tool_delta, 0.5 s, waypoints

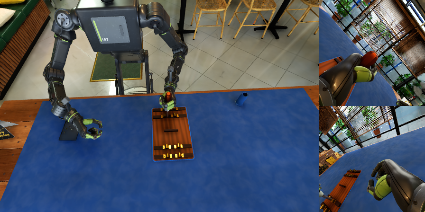R -287 699 311, 90 43 11, 12 0 -99, 1, tips 18 35 106, 18 60 108, 6 43 74, -10 41 66, -21 40 59. L -21 644 400, -74 -4 -67, -67 10 74, 0, tips 35 -64 102, 20 -37 68, 6 -36 68, -9 -32 64, -21 -30 62. Base. Camera 824, -2 85 53, 100 2 0

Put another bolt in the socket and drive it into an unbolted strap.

R500500500500500500499t500500500i500499500m500500500r500500500l500500500 L499501500500500500500t500498499i501490489m500490490r498489488l499490485 B500500500
